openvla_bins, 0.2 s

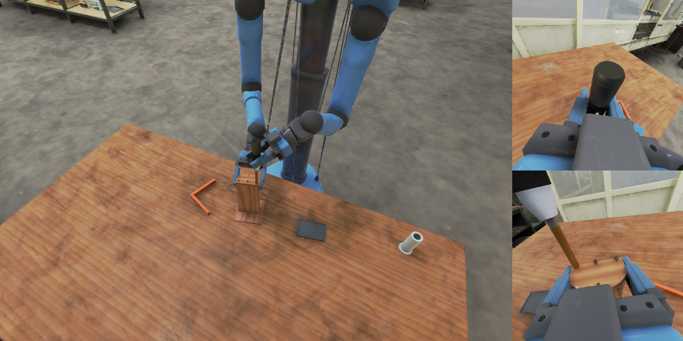R -30 49 975, -15 91 -38, -99 -12 12, 86. L -12 -35 855, -84 53 8, -38 -70 60, 35. Base. Camera 1724, -1 -65 -76

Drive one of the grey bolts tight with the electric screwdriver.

128 128 128 128 128 128 207 128 128 128 128 128 128 0 128 128 128
